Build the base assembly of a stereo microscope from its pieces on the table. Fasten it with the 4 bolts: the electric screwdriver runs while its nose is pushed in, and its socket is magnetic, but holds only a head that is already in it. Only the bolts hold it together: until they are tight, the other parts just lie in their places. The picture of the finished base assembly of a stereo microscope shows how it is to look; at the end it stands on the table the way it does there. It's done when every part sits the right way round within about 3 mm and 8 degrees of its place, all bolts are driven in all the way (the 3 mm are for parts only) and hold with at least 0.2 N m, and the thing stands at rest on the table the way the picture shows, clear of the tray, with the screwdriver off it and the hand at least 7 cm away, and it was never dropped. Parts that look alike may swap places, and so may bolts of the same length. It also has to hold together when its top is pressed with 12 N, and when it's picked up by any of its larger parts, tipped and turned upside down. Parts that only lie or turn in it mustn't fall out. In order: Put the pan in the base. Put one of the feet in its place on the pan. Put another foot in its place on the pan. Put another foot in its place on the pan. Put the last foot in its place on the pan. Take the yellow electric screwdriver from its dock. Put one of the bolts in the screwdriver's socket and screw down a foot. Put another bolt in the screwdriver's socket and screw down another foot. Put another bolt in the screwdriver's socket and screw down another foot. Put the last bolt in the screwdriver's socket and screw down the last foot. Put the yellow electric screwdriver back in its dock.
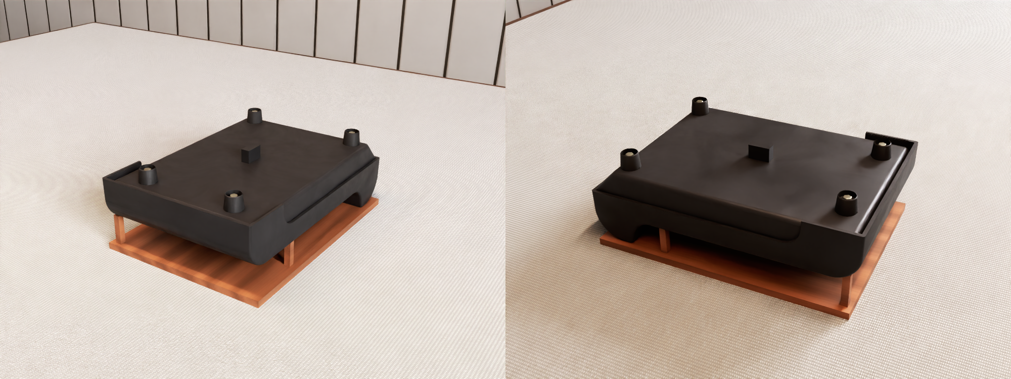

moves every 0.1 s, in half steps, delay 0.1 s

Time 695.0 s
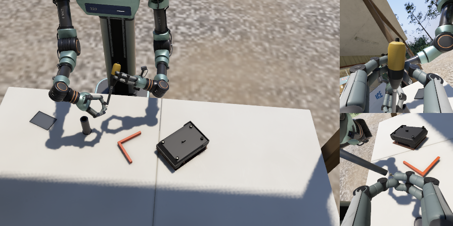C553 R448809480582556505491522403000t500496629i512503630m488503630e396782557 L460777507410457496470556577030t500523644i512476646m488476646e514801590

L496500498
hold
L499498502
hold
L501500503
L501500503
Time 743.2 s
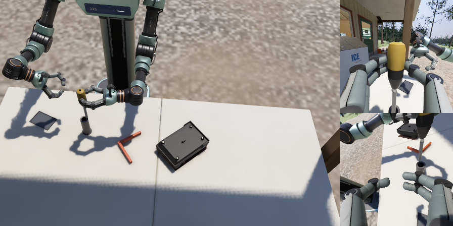C553 R399794497582557505490522403024t500479629i512520630m488520631e357787570 L425779475401492486486500599030t500523644i512476646m488476646e491789562

L494496504
hold
hold
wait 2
L501496503500502500500
hold
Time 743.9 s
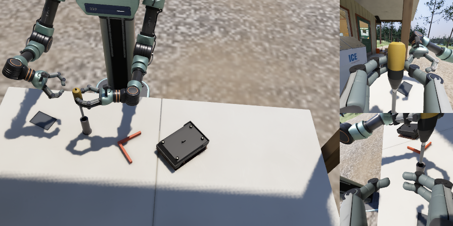C553 R399794497582556505490522403024t500479629i512520630m488520631e357787571 L422779475401493487487500599030t500523644i512476646m488476646e489789562

hold
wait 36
Lt500476489
hold
hold
Lt500476490
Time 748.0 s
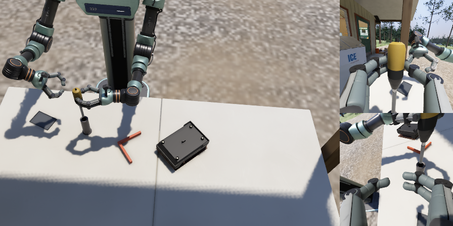C553 R399794497582556505490522403024t500479629i512520630m488520631e357787571 L422779475401493488488500599030t500523644i512475646m488475646e489788561

hold
Lt500477490
hold
L504502502
L504508500
L503516499499498502500
L502524501
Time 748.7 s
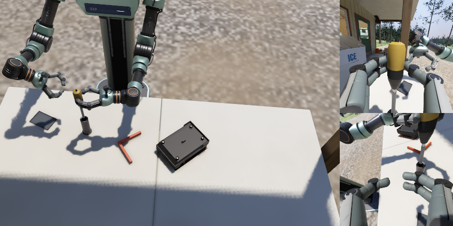C553 R399794497582557505490522403024t500479629i512520630m488520631e357787571 L423781474401492488488500599030t500523644i512475646m488475646e490788561

L501534503
L499540502
L501548503m500520493
L502552501
L502554501
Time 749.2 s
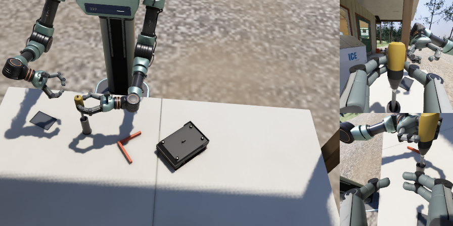C553 R399794497582557504490522403024t500479629i512520630m488520631e357787571 L422793474401492488488500599030t500523644i512475646m488475646e490788561

L501548503
L503544504
L503532504
L501520503
L501510503
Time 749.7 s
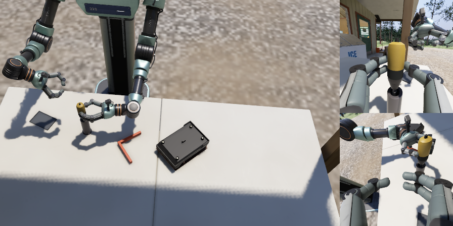C553 R399794497582557504490522403024t500479629i512520630m488520631e357787571 L423805474401492487487500599030t500523644i512475646m488475646e492786557

L501504503
hold
hold
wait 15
L502498505
L502500505
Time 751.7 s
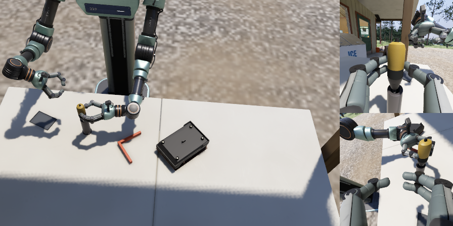C553 R399794497582556505490522403024t500479629i512520630m488520631e357787571 L422807474401492487487500599030t500523644i512475646m488475646e492785557

L502502505
L503504504
L503504504t500477491
L501502503
L501502503
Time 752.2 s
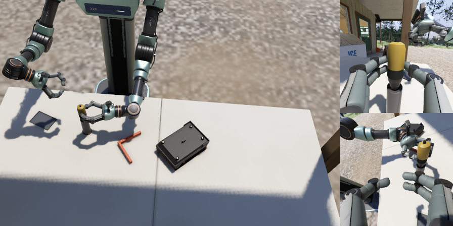C553 R399794497582556505490522403024t500479629i512520630m488520631e357787571 L423808475401492487487500599030t500523644i512475646m488475646e492785556

L501504503
L503504504
L502504505
L500504504
L500506504
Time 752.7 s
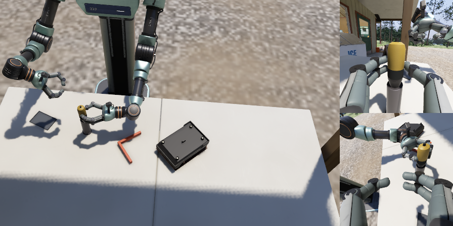C553 R399794497582557505490522403024t500479629i512520630m488520631e357787571 L423810475401492487487500599030t500523644i512475646m488476646e492784555

L500510504
L501496503
hold
hold
hold
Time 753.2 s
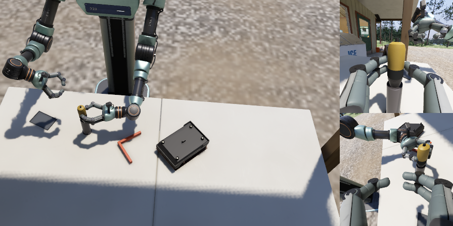C553 R399795497582557505490522403024t500479629i512520630m488520631e357787570 L423810475401492487487500599030t500523644i512475646m488476646e492784555

hold
hold
Lt500479491i500518494m500518494
L500498504t500490497i500508498m500508498
Lt500501500i500499500m500499500
Lt500502500i500498500m500498500
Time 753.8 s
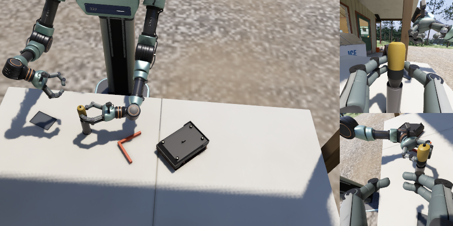C553 R399794497582557505490522403024t500479629i512520630m488520631e357787570 L423810475401492487487500599032t500524644i512475646m488475646e492784555

Lt500503500i500497500m500497500
Lt500503500i500497500m500497500
Lt500508500i500494500m500494500
Lt500507501i500495500
hold
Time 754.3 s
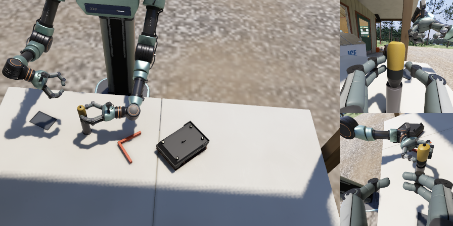C553 R399794497582556505490522403024t500479629i512520630m488520631e357787571 L422810475401492487487500599045t500531645i512469646m488469647e492784555

Lt500503501
Lt500502500i500498500m500498500
L505498503t500505500i500496500m500496500
L512498503t500502500i500498500m500499500
L526500506t500505500i500496500m500496500
L540502509t500503500
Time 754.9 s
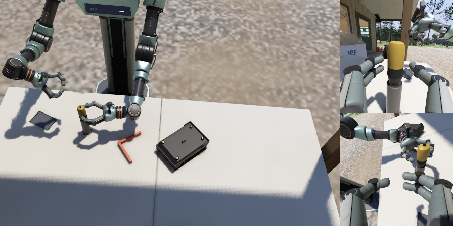C553 R399794497582556505490522403024t500479629i512520630m488520631e357787570 L425811475401492488488500599054t500536645i512465646m488465646e493785556

L551502509
L553498510
L544498510
L530498508
L515500505
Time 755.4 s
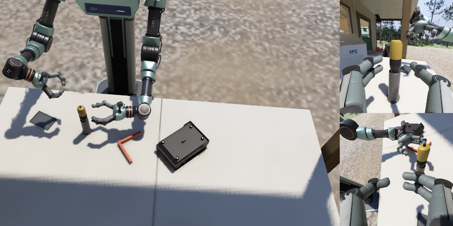C553 R399794497582557505490522403024t500479629i512520630m488520631e357787570 L436811477401492487487500599059t500539645i512463646m488463646e499788559

L507498504
hold
hold
hold
hold
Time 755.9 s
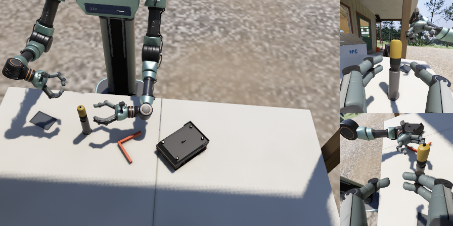C553 R399794497582557505490522403024t500479629i512520630m488520631e357787570 L438811477401492487487500599059t500539645i512463646m488463646e500788559

hold
hold
hold
hold
hold
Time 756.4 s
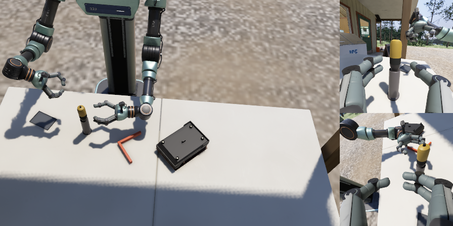C553 R399794497582557505490522403024t500479629i512520630m488520631e357787570 L437811477401492487487500599059t500539645i512463646m488463646e500788559

done
